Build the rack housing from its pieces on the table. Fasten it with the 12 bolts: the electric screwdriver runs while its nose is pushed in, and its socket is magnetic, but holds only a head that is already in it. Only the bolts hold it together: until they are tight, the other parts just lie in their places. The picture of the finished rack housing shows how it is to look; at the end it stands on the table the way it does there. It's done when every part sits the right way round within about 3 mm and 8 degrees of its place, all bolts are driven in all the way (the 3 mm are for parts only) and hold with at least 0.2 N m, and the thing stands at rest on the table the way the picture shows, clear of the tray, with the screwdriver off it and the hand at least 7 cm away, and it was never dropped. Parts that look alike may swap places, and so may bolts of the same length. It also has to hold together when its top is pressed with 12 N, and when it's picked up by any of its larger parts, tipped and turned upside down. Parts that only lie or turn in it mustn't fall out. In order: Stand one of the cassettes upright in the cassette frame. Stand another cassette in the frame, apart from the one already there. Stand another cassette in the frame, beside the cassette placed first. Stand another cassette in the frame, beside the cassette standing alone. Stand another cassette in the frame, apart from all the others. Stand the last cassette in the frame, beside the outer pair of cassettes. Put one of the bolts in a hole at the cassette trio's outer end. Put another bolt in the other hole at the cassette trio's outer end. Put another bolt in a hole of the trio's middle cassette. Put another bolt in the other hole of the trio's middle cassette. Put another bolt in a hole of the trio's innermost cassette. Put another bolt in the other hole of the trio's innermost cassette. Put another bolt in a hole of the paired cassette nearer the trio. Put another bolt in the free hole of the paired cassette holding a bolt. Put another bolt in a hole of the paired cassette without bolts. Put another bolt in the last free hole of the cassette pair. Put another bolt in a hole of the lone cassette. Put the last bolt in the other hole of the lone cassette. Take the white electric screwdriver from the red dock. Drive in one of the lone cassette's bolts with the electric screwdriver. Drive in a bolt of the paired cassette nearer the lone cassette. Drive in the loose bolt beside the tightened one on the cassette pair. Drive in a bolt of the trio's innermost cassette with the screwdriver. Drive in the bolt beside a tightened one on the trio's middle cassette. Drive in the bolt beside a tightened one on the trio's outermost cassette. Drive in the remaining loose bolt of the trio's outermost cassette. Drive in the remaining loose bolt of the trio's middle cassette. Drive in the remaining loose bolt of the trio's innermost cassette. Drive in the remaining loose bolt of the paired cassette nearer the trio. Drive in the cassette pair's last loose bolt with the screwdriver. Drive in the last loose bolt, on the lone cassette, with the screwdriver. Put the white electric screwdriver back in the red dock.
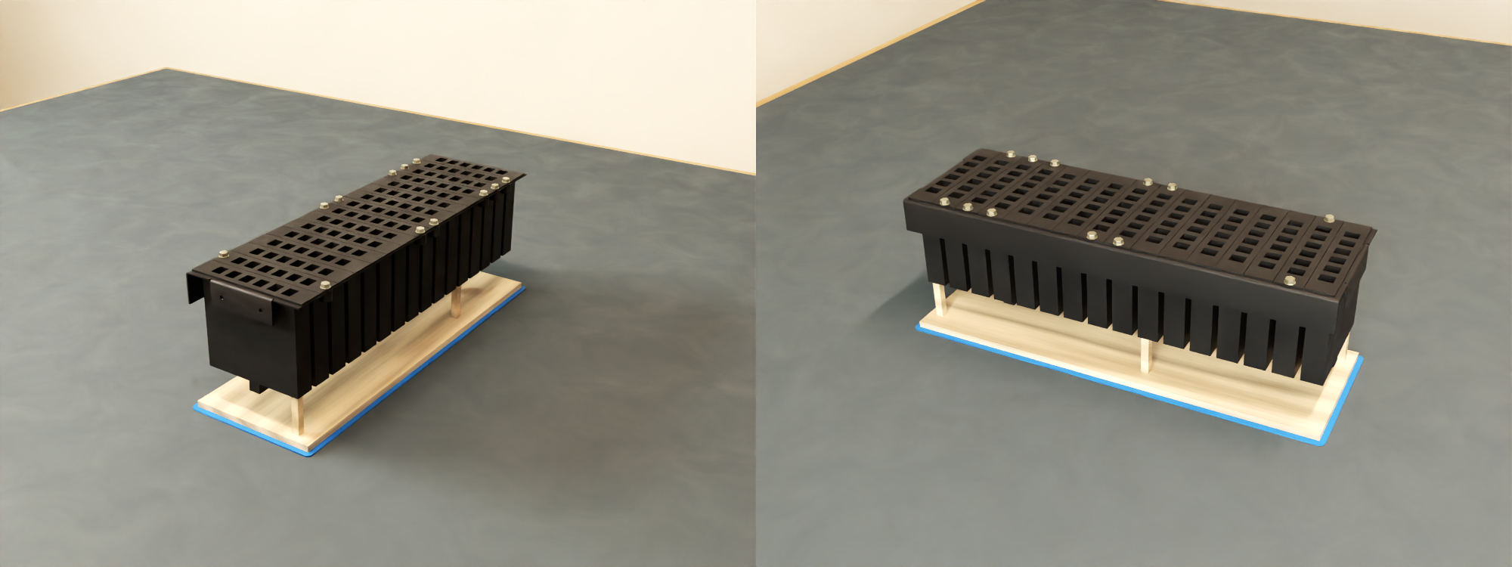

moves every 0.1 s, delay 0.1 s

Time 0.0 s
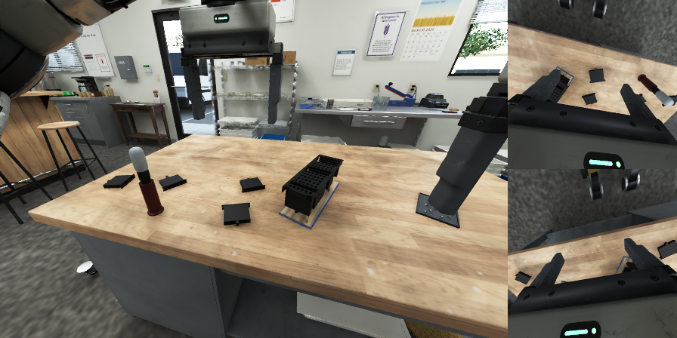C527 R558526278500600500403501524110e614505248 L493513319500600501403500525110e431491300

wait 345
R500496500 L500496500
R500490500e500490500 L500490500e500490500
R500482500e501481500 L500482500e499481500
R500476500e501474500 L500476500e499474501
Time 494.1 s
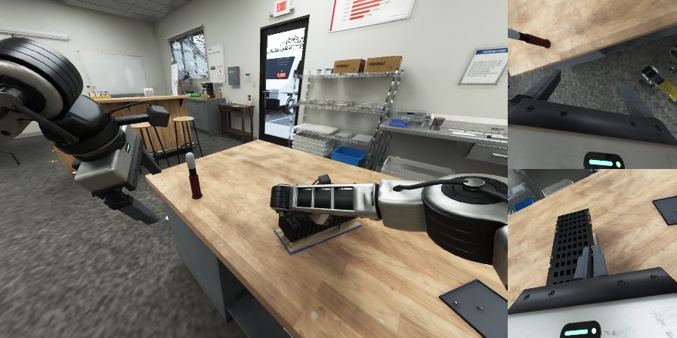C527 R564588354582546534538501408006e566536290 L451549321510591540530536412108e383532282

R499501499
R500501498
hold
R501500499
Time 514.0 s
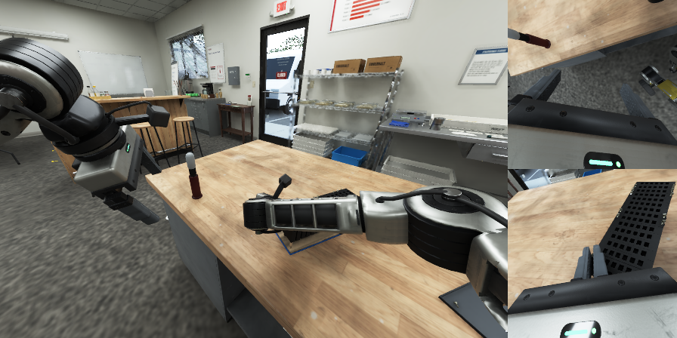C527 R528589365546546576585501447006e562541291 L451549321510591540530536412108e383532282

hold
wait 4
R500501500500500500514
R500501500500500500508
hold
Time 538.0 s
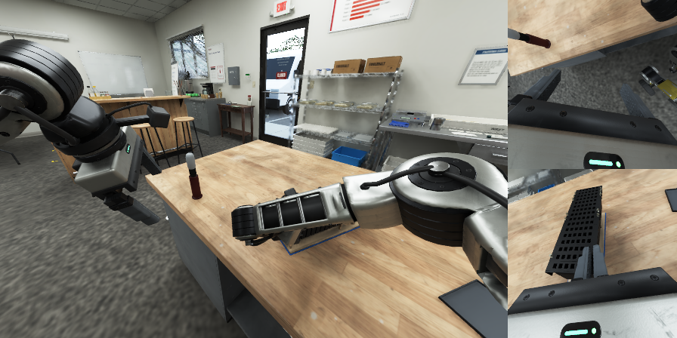C527 R537590344573546550557500418006e554530291 L451550321510591540530536412108e383532281

hold
hold
hold
hold
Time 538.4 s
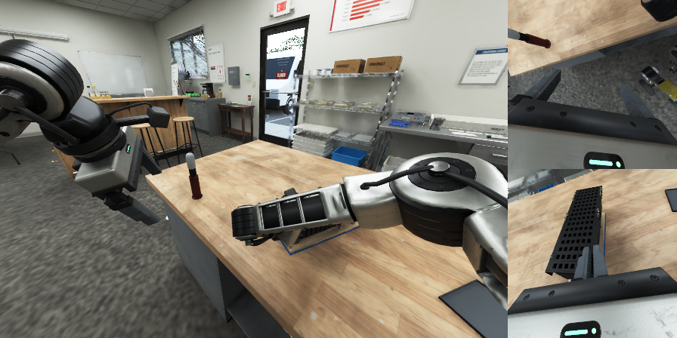C527 R537590344573546550557500418006e554530291 L451550321510591540530536412108e383532281

hold
hold
R500501500500500500515
R500501500500500500508
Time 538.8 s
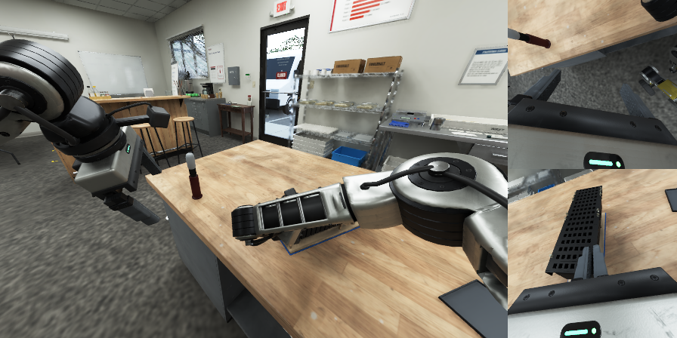C527 R537590344573546550557500418006e554530291 L451550321510591540530536412108e383532281

hold
hold
hold
R500500500
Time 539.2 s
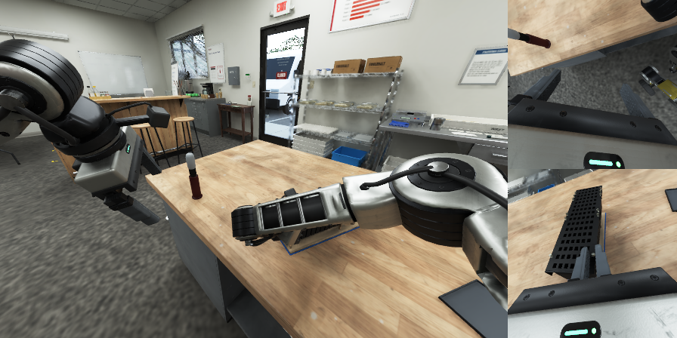C527 R537590344573546550557500418014e554530291 L451550321510591540530536412108e383532281

hold
R499499500
R499496499
R498492498500500500505
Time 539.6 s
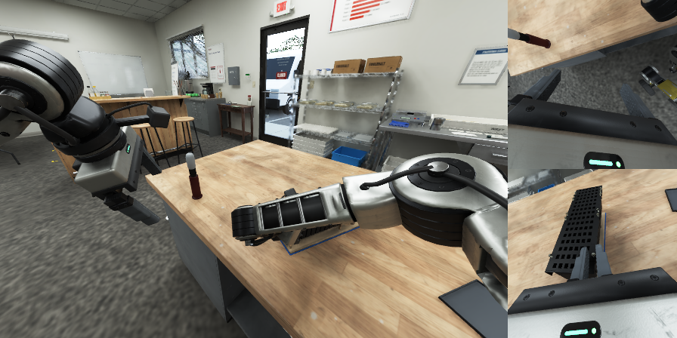C527 R537590344573546550557500418014e554530291 L451550321510591540530536412108e383532281

R497488497500500500503
R496482497
R496478497
R497477498
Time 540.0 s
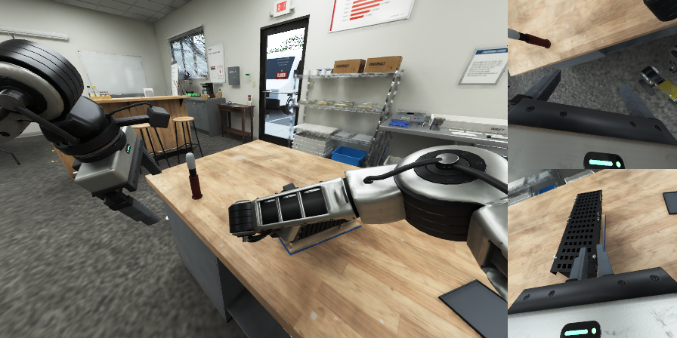C527 R536585343573546550557500418017e554527291 L451550321510591540530536412108e383532281

R498479499
R499483500
R500489500500500500504
R500495500
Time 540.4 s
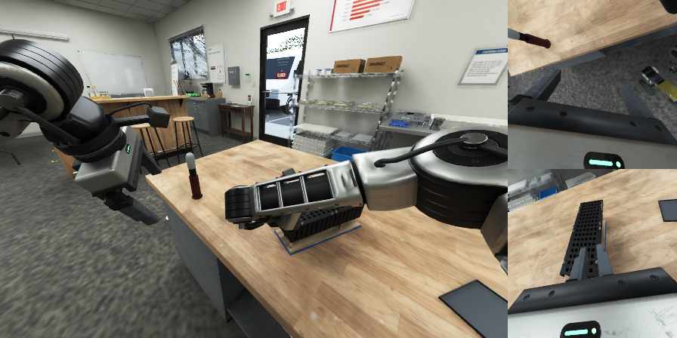C527 R535576342573546551557500418017e555521290 L451550321510591540530536412108e383532281

R500498500500500500497
hold
hold
hold
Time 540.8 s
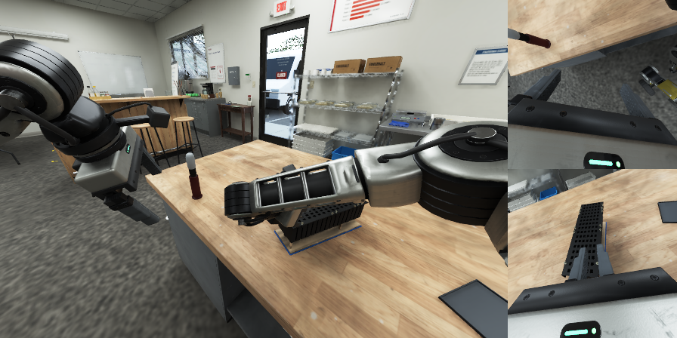C527 R535574342573546551557500418018e555521289 L451550321510591540530536412108e383532281

hold
hold
hold
hold
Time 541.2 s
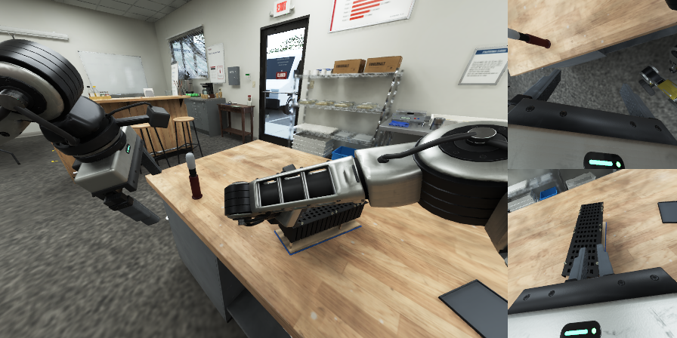C527 R535574342573546551557500418018e555521289 L451550321510591540530536412108e383532281

hold
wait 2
B500500501
R499500501 L499500499 B500500505
R494500502500499500500 L495500498500499500500 B500500513
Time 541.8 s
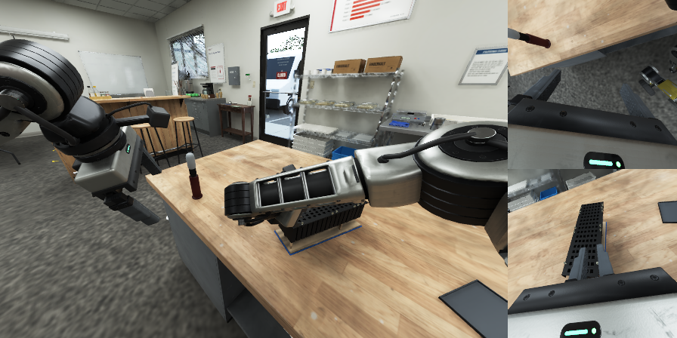C527 R535574342573546551557500418018e555521289 L451550321510591540530536412108e383532281

R488500503500498500500 L490500496500497500500 B500500524
R483500504500496500500 L486500493500496500500 B500500533
R481500504500495500500 L485500492500496500500 B500500542
R482500504500496500500 L486500492500496500500 B500500550
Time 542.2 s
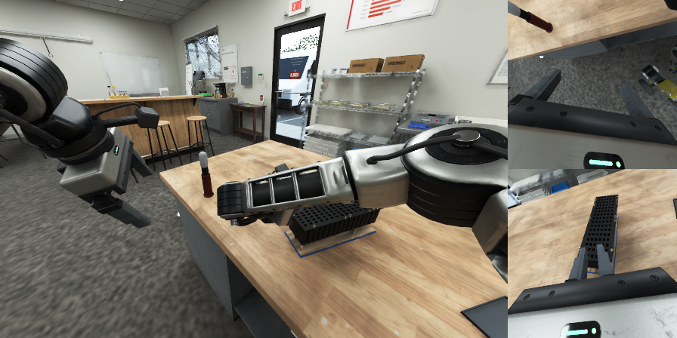C527 R529574344571546553560500420018e553521289 L447550319508591541534536413108e382532279

R482500504500496500500 L486500493500496500500 B500500557
R483500503500496500500 L487500493500496500500 B500500564
R485500502501496500500 L489500493500497500500 B500500570
R487500502501497500500 L490500494500497500500 B500500574
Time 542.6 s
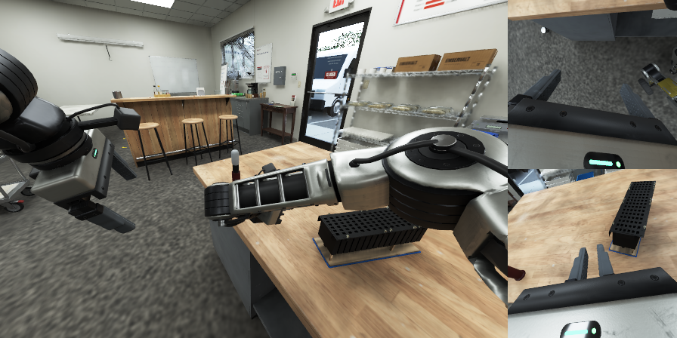C527 R522574345568546557564500424018e549522288 L441550316506591541539536415108e379533274

R489500502500498500500 L491500495500497500500 B500500578
R491500502500498500500 L493500496 B500500581
R492500501500498500500 L495500496500499500500 B500500583
R495500501 L496499497500499500500 B500500583
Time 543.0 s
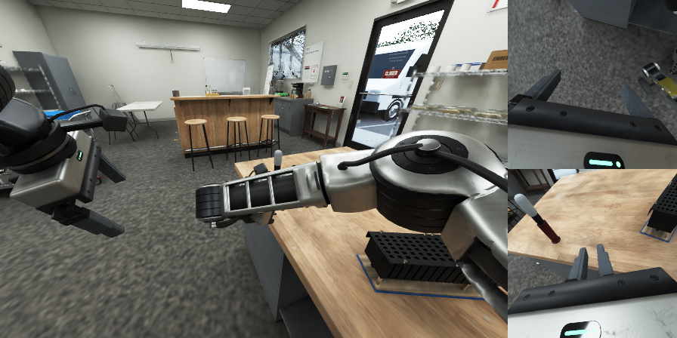C527 R518574346566546560567500426018e546523288 L437550314505591542542536417108e377534270

R497500500500499500500 B500500583
R499500500 L500500500 B500500581
R502499500 L501501501 B500500578
R505500500500501500500 L503500502 B500500574
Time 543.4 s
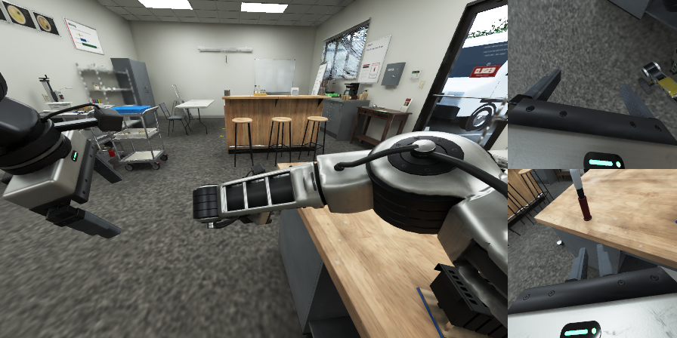C527 R517574346565546560568500426018e544523288 L437550313505591542542536417108e377534269

R507500499 L505500503500501500500 B500500569
R509500499500502500500 L507500504500502500500 B500500564
R511500498500502500500 L508500505500503500500 B500500557
R512500498500503500500 L510500506500503500500 B500500549
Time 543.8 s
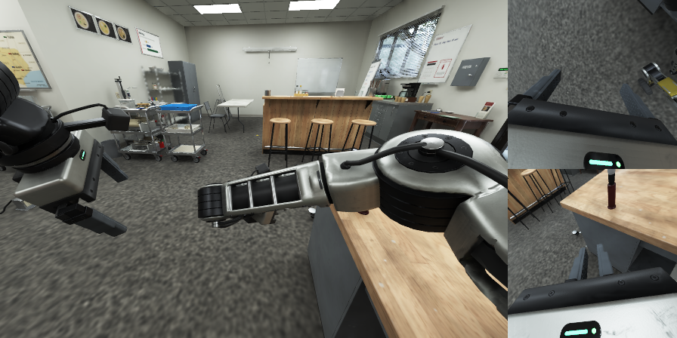C527 R520574346567546559566500425018e546523288 L439550315506591542541536416108e377534270

R514500497500503500500 L511500506500503500500 B500500541
R516500497500504500500 L512500507500503500500 B500500533
R517500496500504500500 L513500507500504500500 B500500524
R519500496500504500500 L514500508500504501500 B500500514
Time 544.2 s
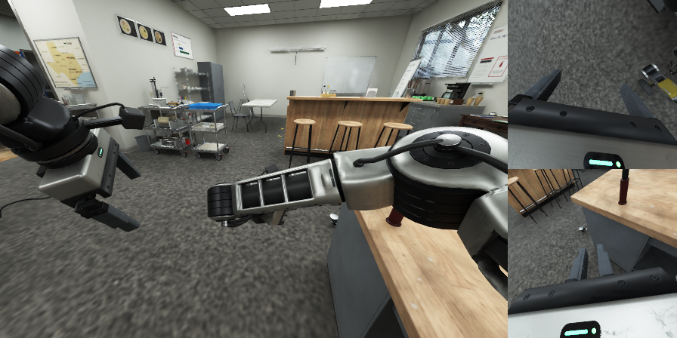C527 R526574344569546555562500422018e549522289 L444550318508591541537536414108e379533274

R520500496500504500500 L515500508500504501500 B502500505
R518500496500504500500 L515500507500504500500 B512500500
R513501497500503500500 L512500505500503500500 B528500499
R508502500500502500500 L507501505499502500500 B542500500
